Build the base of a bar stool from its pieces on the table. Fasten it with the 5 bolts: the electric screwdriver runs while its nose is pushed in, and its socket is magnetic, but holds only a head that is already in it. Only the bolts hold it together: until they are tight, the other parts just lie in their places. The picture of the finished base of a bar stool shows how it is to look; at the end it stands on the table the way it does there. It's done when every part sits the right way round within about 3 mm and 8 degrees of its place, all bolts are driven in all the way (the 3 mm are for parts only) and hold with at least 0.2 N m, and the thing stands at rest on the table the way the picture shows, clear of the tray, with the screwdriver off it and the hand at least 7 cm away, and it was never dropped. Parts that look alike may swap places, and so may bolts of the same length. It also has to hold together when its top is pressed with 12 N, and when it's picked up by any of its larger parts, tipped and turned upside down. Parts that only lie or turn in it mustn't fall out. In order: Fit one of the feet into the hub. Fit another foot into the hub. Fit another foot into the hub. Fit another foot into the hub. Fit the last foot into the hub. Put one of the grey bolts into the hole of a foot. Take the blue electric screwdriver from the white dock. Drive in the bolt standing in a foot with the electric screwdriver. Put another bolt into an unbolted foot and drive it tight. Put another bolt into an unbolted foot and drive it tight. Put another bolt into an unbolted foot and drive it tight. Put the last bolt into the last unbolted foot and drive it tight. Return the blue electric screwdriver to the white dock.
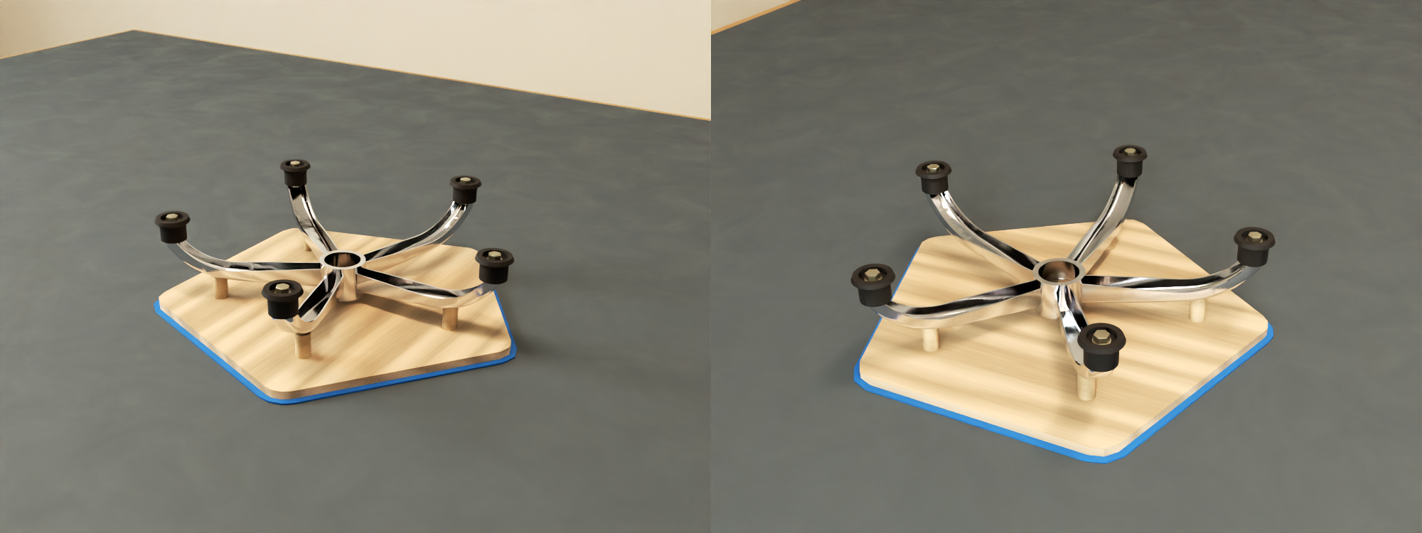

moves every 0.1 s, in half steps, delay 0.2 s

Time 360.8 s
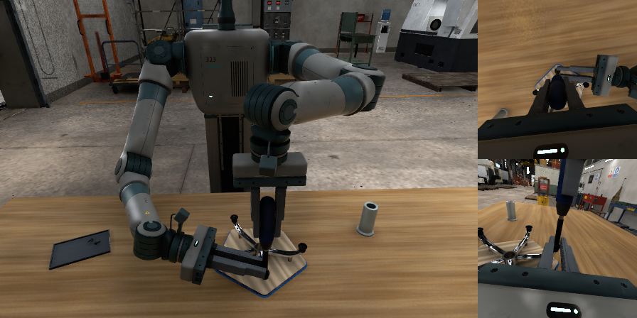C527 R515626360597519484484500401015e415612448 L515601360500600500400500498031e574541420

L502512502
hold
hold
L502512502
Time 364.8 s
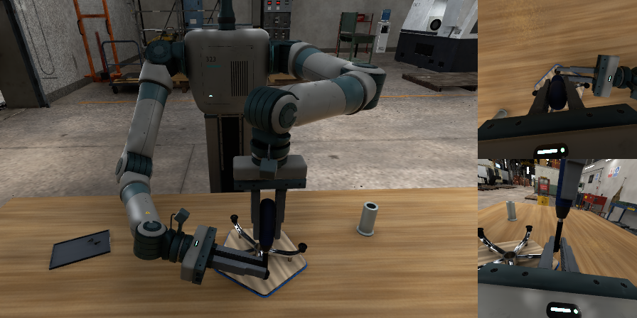C527 R515626360597519484484500401015e416612448 L515602360500600500400500498031e575540421

hold
hold
hold
hold
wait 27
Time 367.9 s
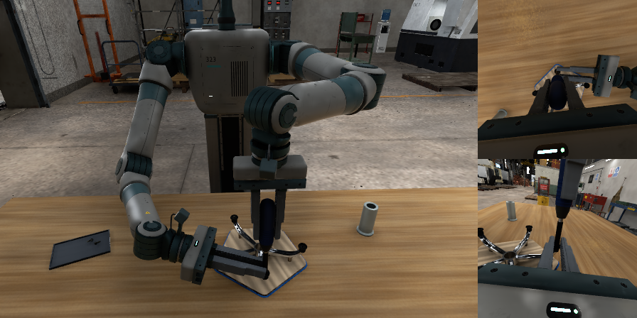C527 R515626360597519484484500401015e416612448 L515602360500600500400500498031e575540421

hold
hold
hold
hold
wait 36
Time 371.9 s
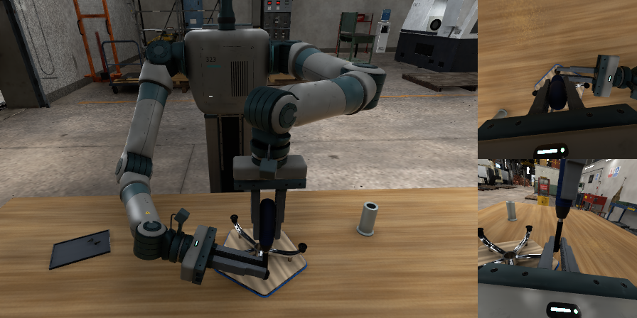C527 R515626360597519484484500401015e416612448 L515602360500600500400500498031e575540421

hold
hold
hold
hold
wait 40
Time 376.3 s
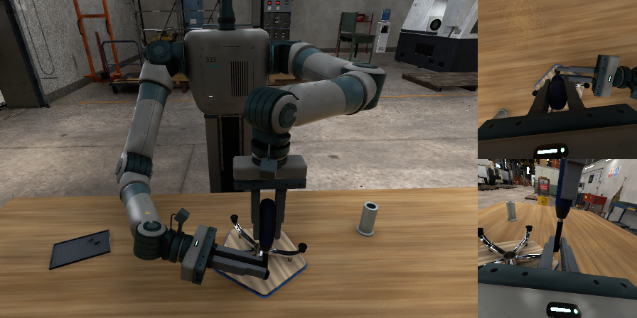C527 R515626360597519484484500401015e416612448 L515602360500600500400500498031e575540421

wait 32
L502512500
R500520504 L502508500
R500522504 L502504500
R500524504 L502502502
L502500502
hold
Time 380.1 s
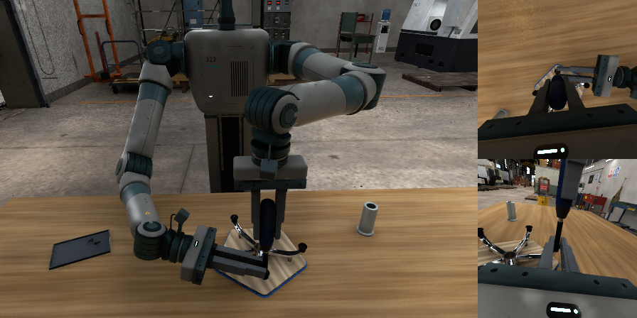C527 R515626360597518484484500401015e416612448 L515602360500600500400500498031e575540421

hold
hold
hold
hold
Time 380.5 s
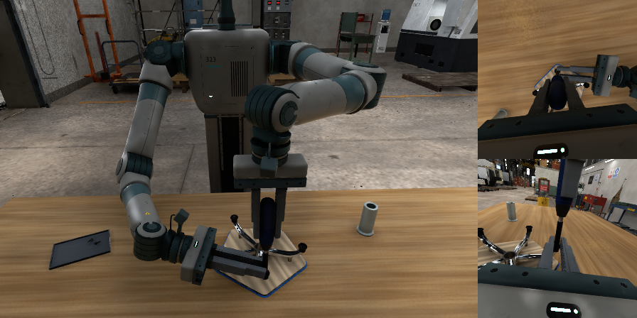C527 R515626360597518484484500401015e416612449 L515602360500600500400500498031e575539421

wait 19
L502508500
L502512500
hold
L502512502
hold
L502512502
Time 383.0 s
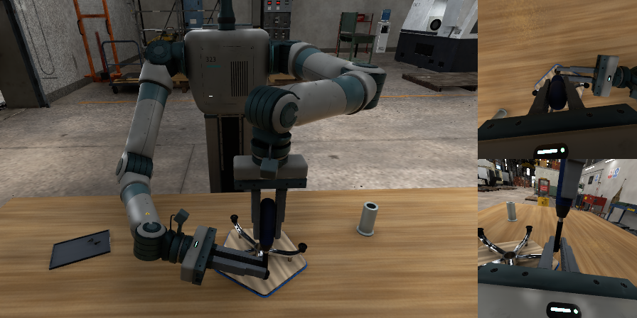C527 R515626360597518484484500401015e416612449 L515602359500600500400500497031e575540421

hold
L502512500
L502514500
hold
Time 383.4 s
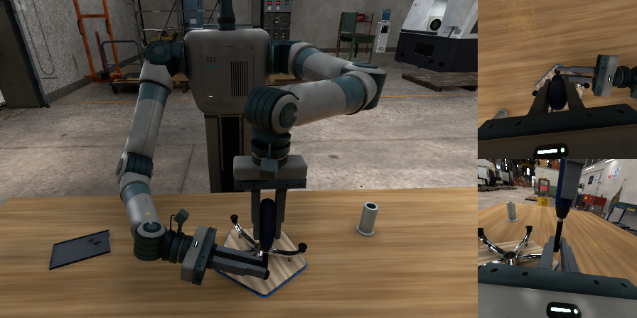C527 R515626360597518484484500401015e416612449 L515602360500600500400500498031e575540421

hold
hold
hold
hold
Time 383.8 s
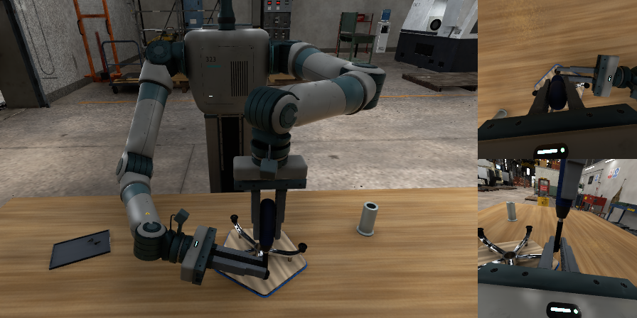C527 R515626360597518484484500401015e416612448 L515602360500600500400500498031e575540421

hold
hold
L502512502
hold
L502514502
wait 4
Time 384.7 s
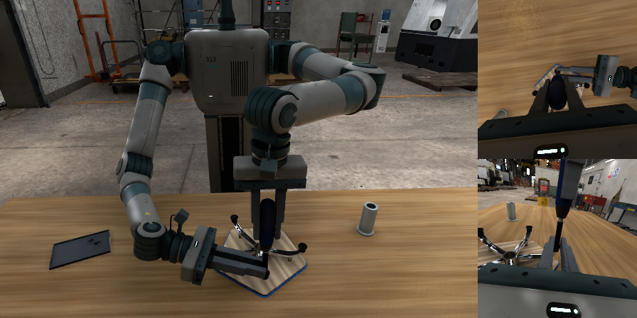C527 R515626360597518484484500401015e416612448 L515602360500600500400500498031e575540421

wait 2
Le498500500
Re500500500
Le498500500
Re498508498
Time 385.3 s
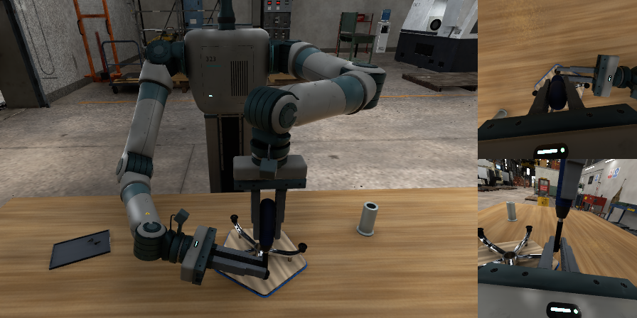C527 R515626360597518484484500401015e417611449 L515602360500600500400500498031e575539421

Le498504500
Re496510498
Le498504500
hold
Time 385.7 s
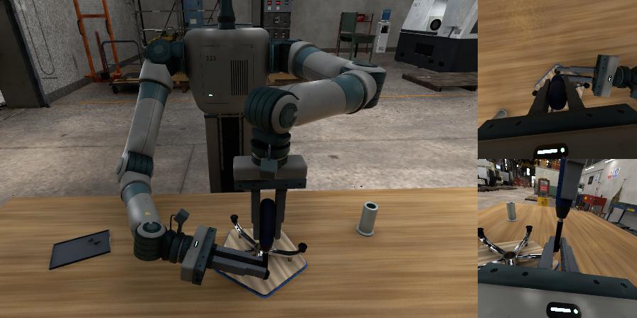C527 R515626360597518484484500401015e417611449 L515602360500600500400500498031e575539421

hold
hold
hold
hold
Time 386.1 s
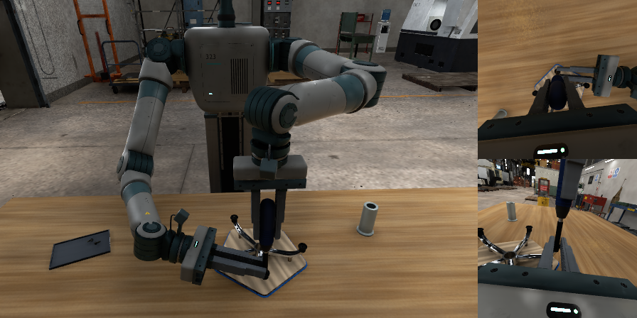C527 R515626360597518484484500401015e417610449 L515602360500600500400500498031e575539421

hold
hold
hold
hold
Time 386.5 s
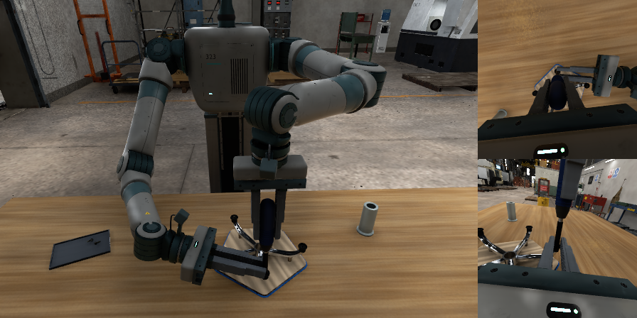C527 R515626360597518484484500401015e417610449 L515602360500600500400500498031e575539421

hold
hold
hold
hold
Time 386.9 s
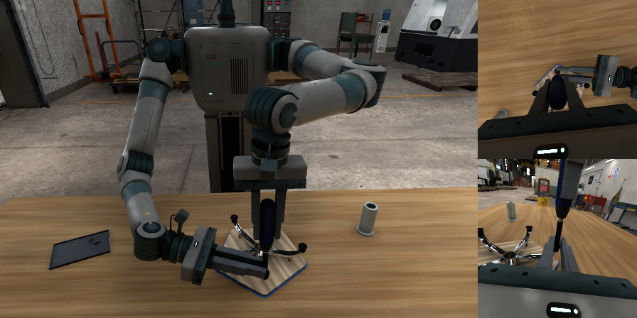C527 R515626360597518484484500401015e417610449 L515602360500600500400500498031e575539421

hold
hold
hold
hold
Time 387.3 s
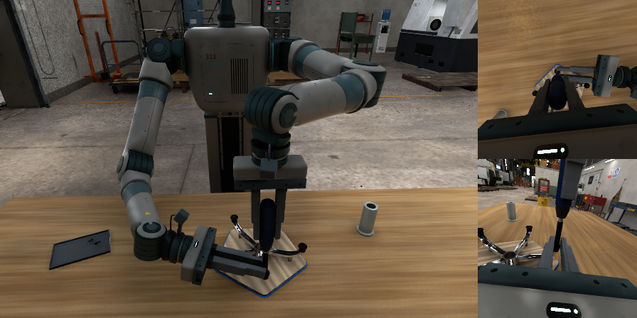C527 R515626360597518484484500401015e417610449 L515602360500600500400500498031e575539421

hold
hold
hold
hold
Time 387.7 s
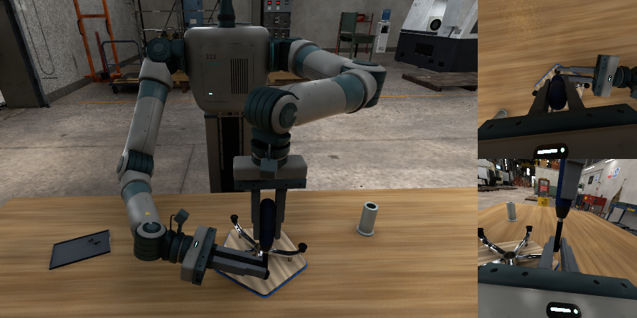C527 R515626360597518484484500401015e417610449 L515602360500600500400500498031e575539421

hold
hold
hold
hold
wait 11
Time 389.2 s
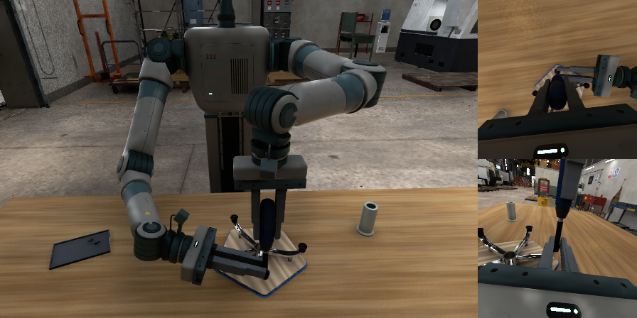C527 R515626360597518484484500401015e417610449 L515602360500600500400500498031e575539421

hold
hold
hold
hold
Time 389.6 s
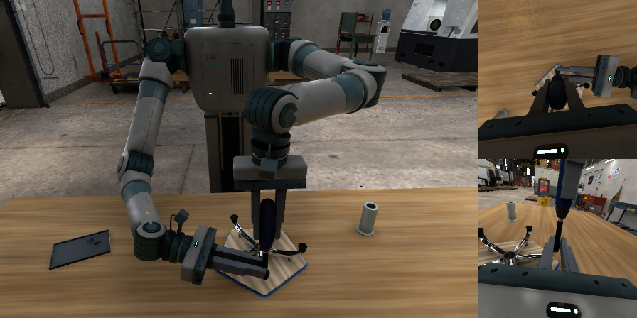C527 R515626360597518484484500401015e417610449 L515602360500600500400500498031e575539421

hold
hold
hold
hold
hold
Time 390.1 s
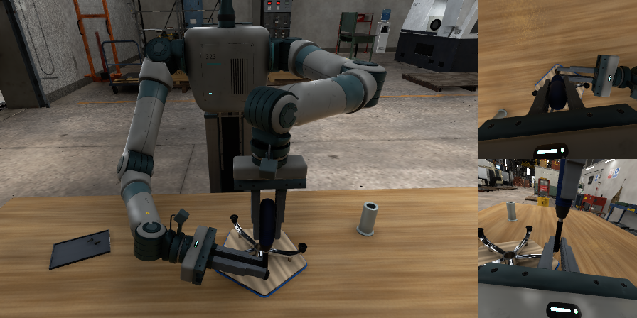C527 R515626360597518484484500401015e417610449 L515602360500600500400500498031e575539421

hold
hold
hold
hold
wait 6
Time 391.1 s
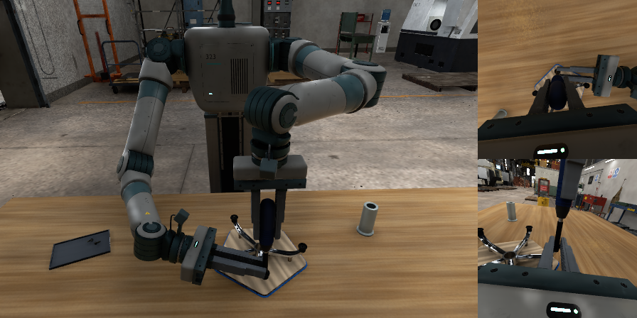C527 R515626360597518484484500401015e417610449 L515602360500600500400500498031e575539421

hold
hold
hold
hold
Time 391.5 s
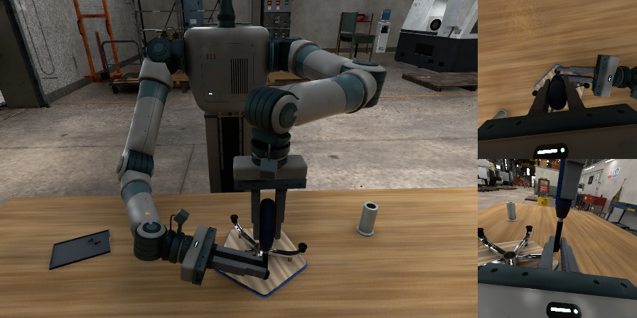C527 R515626360597518484484500401015e417610449 L515602360500600500400500498031e575539421

hold
hold
hold
hold
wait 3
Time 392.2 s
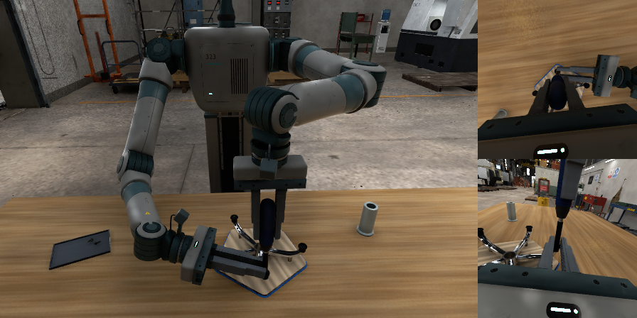C527 R515626360597518484484500401015e417610449 L515602360500600500400500498031e575539421

hold
hold
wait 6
L502512500
L502504500
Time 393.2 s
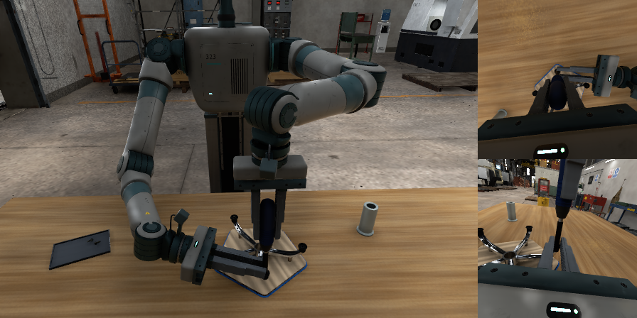C527 R515626360597518484484500401015e417610449 L515602360500600500400500498031e575539421

L502492500
R500514504 L502480502
R500500504500500508505 L504468502
R494480506 L510448504
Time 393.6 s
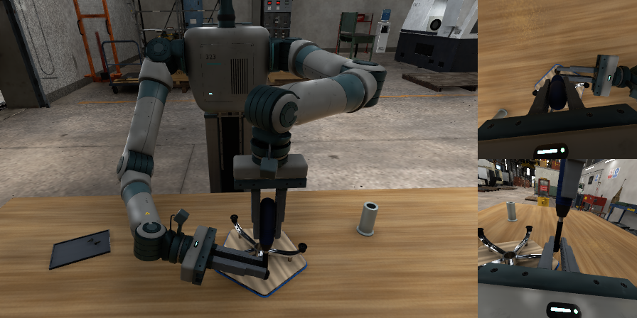C527 R515626360597518484484500401016e417610449 L515601359500600500400500498031e575538421

R486458510502500506508 L522426512
R458442515514504510500 L539432542
R428444525532508516500 L561448573
R398468535550514527500 L579470597
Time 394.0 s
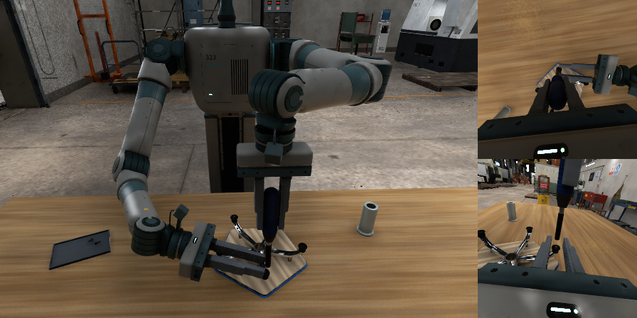C527 R513622360596521484483502401028e411609449 L518593361500600500400500498031e579533421

R379490541560518531500 L587484607
R371506546566524533500 L589490611
R367512548566528535500 L589494613
R365512550564532535500 L587494611
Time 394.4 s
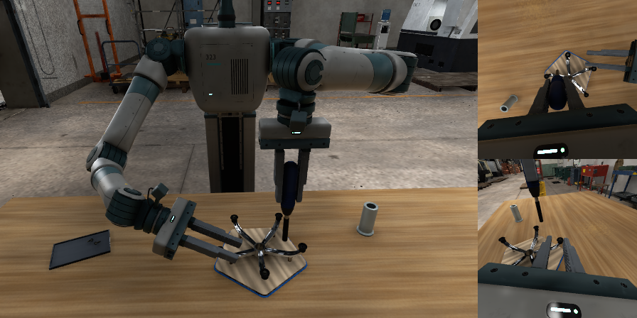C527 R492618367588544485469531410028e390600449 L533588379500600499400500498031e599532429

R363510550562536537500 L585492611
R363512548560540537500e418438517 L581492605
R361514546558544537500 L577492599
R361514546556546537500 L567494587
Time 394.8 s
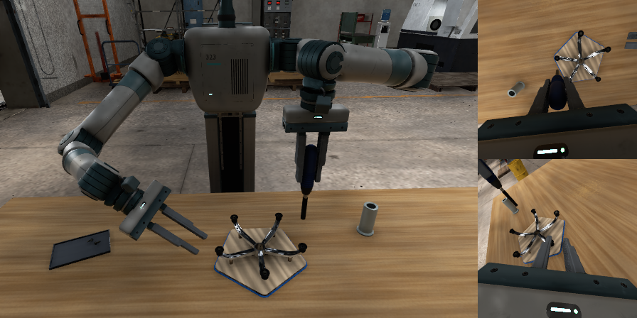C527 R473620374576563486447548430028e372589452 L545587395500600499400500498031e617533440

R359514546552550537500 L557496575
R359512546550552539500 L541498557
R359512546546554541500 L529500542
R359510546542556541500 L516498526
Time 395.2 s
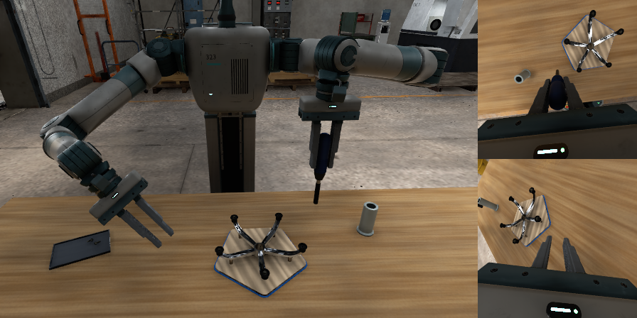C527 R447623382555583490419550469028e361579457 L556587408500600499400500498031e628533450

R359508548538558540500
R361508548532560540500
R363510546528560540500
R377518540524556538500
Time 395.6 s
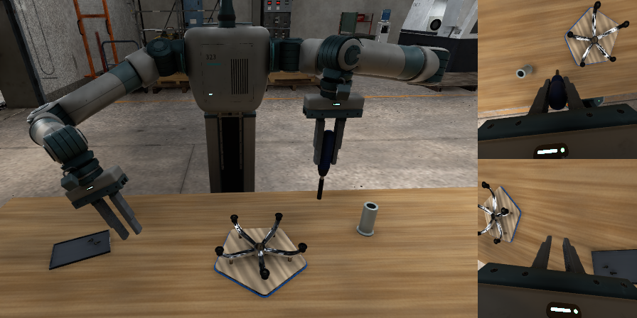C527 R426625389535594493406535503028e352571461 L557587410500600500400500498031e630534452

R392528535518550534500
R414538529514542528500
R430548525510536524500
R444552519508530522500
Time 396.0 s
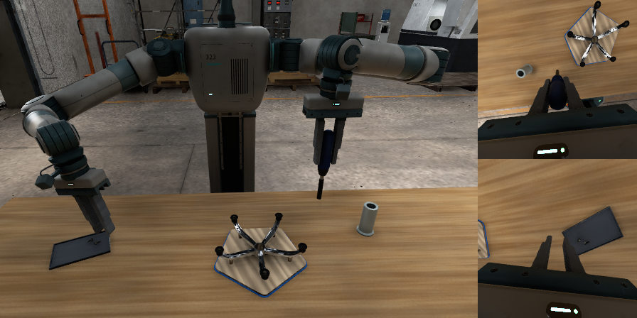C527 R407629394514599497407514534028e348568466 L557587410500600500400500498031e630534452

R454556517506526520500
R464548514504520516500
R476536510502514510500
R486522506500508506500
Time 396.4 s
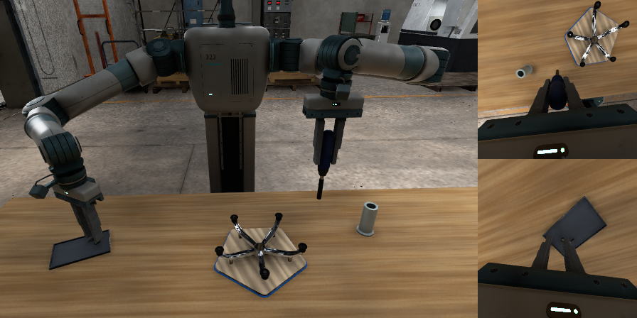C527 R399638397503600500413503549028e348570467 L557587410500600500400500498031e630534452

hold
R498502502
hold
hold
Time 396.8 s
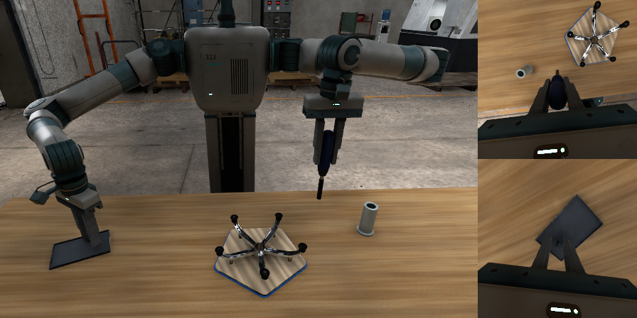C527 R397641398500600500415500552028e348571468 L557587410500600500400500498031e630534452

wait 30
R500498502500500500488
R498498500500504500500
R496500498500508500500
R494502494500512500500
R492504494500514500500
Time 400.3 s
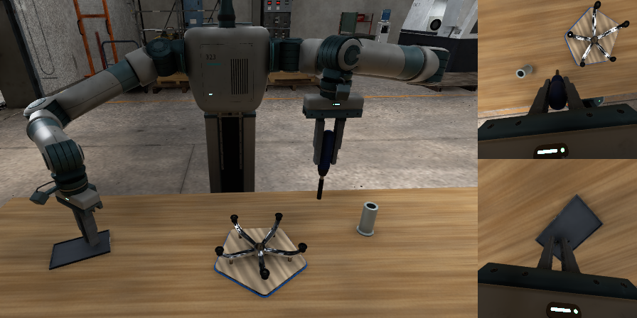C527 R397641397500600500415500553016e348571468 L557587410500600500400500498031e630534452

R490504492500514500500
R488504492500514500500
R490504494500510500500
R496508498
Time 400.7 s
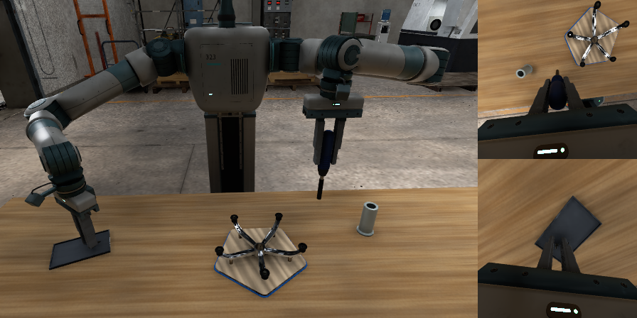C527 R395642396500600500420500560016e348571467 L557587410500600500400500498031e630534452

R498510500
R500512502
R500514502
R500514504
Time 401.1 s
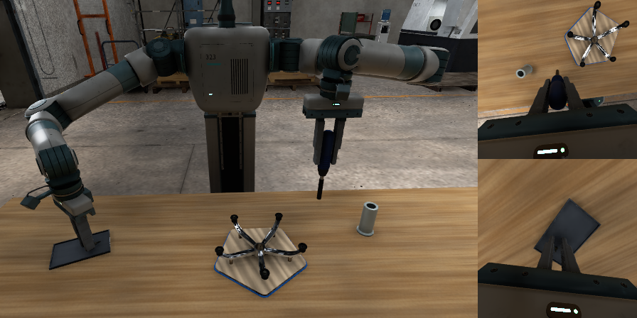C527 R394643395500600500422500562016e348572467 L557587410500600500400500498031e630534452

R500510504
R500498502
hold
hold
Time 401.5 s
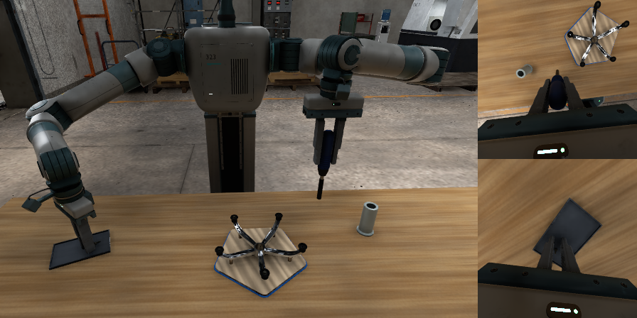C527 R394645395500600500422500562016e349572467 L557587410500600500400500498031e630534452

hold
hold
hold
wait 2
R502496504
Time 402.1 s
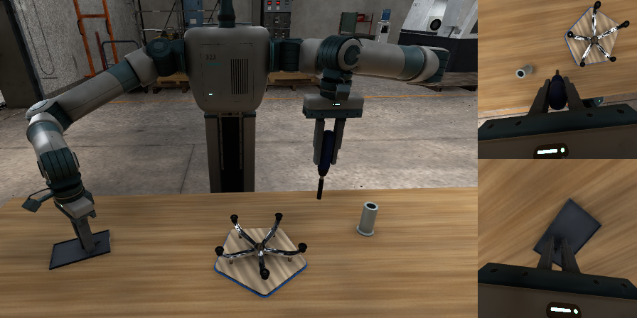C527 R394645395500600500422500562016e348572467 L557587410500600500400500498031e630534452

R504496506
R506496508
R508498508
R508498508
R508498508
R506498508
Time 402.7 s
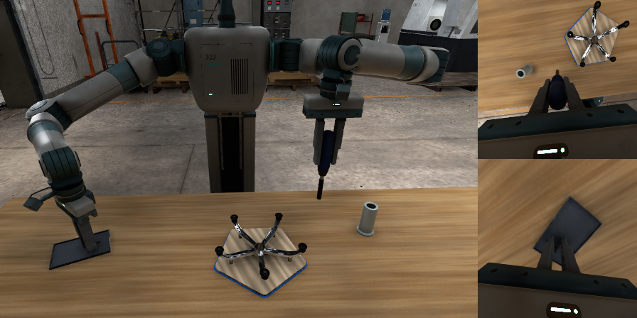C527 R395645396500600500422500562016e348572468 L557587410500600500400500498031e630534452

R504498508
R502500506
R502500504
hold
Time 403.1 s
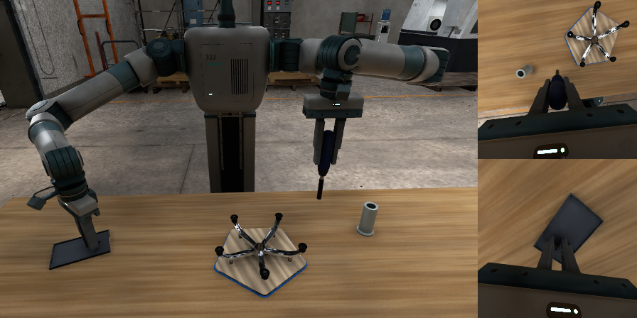C527 R396645397500600500422500562016e348572468 L557587410500600500400500498031e630534452

hold
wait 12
R500498502500500500484
hold
hold
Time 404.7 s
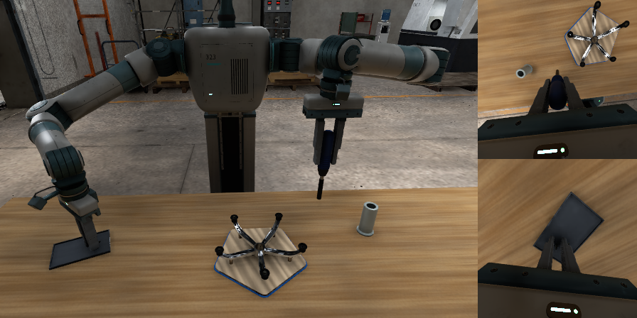C527 R396645397500600500422500562016e348572468 L557587410500600500400500498031e630534452

hold
hold
R504480502498498498500
R510456504498496498500
R520422504496492494500
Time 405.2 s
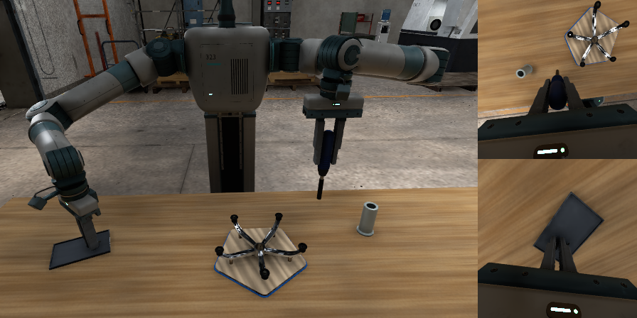C527 R396644398500600500421500562009e348572468 L557587410500600500400500498031e630534452

R530396506496486490500
R558394507494474482500
R590410507490460476500
R622442510484450470500
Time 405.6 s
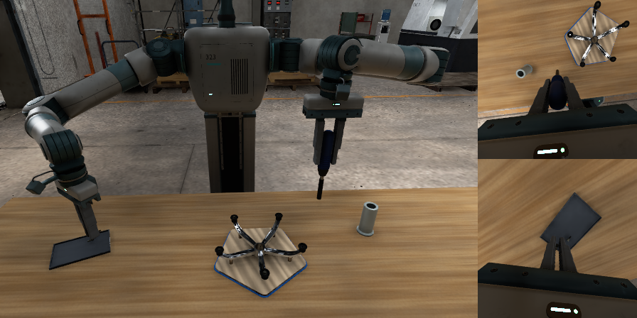C527 R401630398505600497417506556009e346567468 L557587410500600500400500498031e630534452

R640466512480444466500
R646482514476442466500
R648486514472442466500
R648488516468442466500
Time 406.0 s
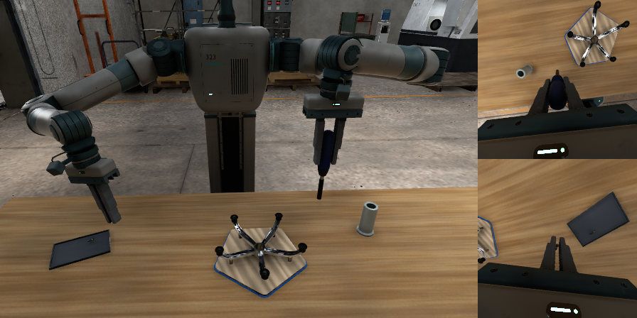C527 R425622400526596491407528523009e348569466 L557587410500600500400500498031e630534452

R648486516464444466500
R648488516460446466500e526544494
R650490516458448467500
R650492516456450469500
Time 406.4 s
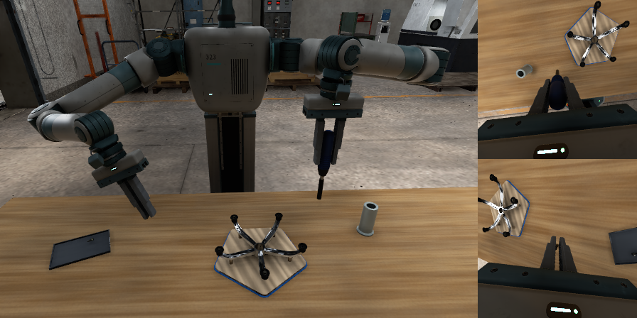C527 R446621402545588486411544491009e352576465 L557587410500600500400500498031e630534452

R652490516452452469500
R652488516450454471500
R650488516446456471500
R648486514444458473500
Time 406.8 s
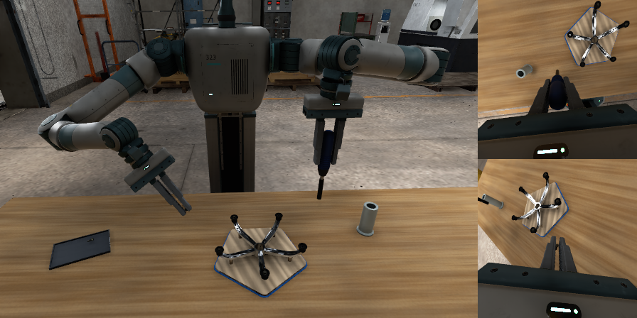C527 R474619404566573480429550451009e359585464 L557587410500600500400500498031e630534452

R646484514442462473500e564564491
R644484514440464475500
R642484516438468475500
R636486516440472477500
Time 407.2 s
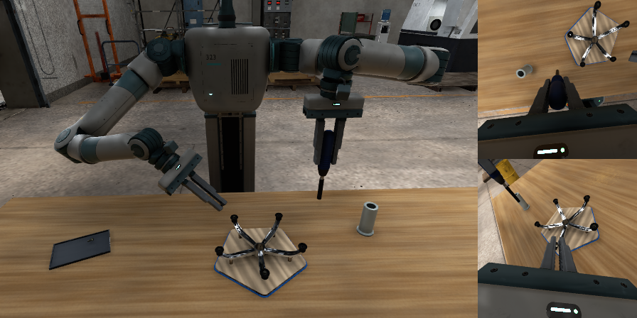C527 R496617406579557476448540425009e369596462 L557587410500600500400500498031e630534452

R626490516442476477500
R608498513450482481500
R590508511456486485500e560542503
R574516509466490488500
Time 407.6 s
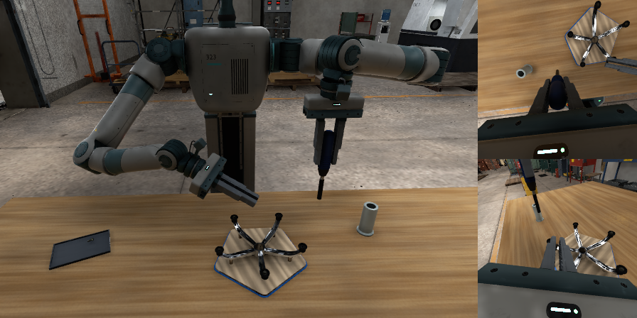C527 R519615409589536473465516408009e382607462 L557587410500600500400500498031e630534452

R560524507472492490500
R546524507478496492500
R534522506484496496500
R520512506490498498500
